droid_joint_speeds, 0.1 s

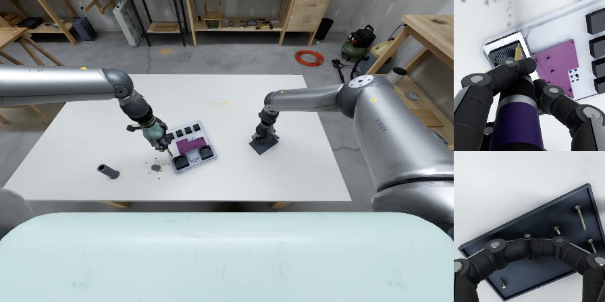R joints 84 19 -128 67 -49 3 -141, 622 -200 18, 10 -4 -99, 25 -96 7, 0, tips 0 -9 128, 23 92 138, 0 6 130, -23 94 136. L joints 106 51 -125 111 -62 0 -33, 498 281 174, 6 -4 -100, 100 -1 6, 24, tips 0 10 144, 23 -3 147, 0 -32 146, -23 9 140. Torso joints 798. Base. Head 0 60. Camera 123 1 747, 49 0 -87, 0 -100 0

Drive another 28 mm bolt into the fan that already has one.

[0.11, 0.05, 0.03, 0.12, -0.08, 0.01, 0.03, 1.00, 0.000, 0.000, 0.000, 0.000, -0.018, 0.011, 0.000, 0.000, 0.000, 0.000, 0.000, 0.000, 0.00, 0.01, 0.00, 0.01, 0.00, 0.00, 0.00, 0.93, 0.000, 0.000, 0.000, 0.000, 0.000, 0.000, 0.000, 0.000, 0.000, 0.000, 0.000, 0.000, 0.000, 0.000, 0.000, 0.00, 0.00, 0.00]
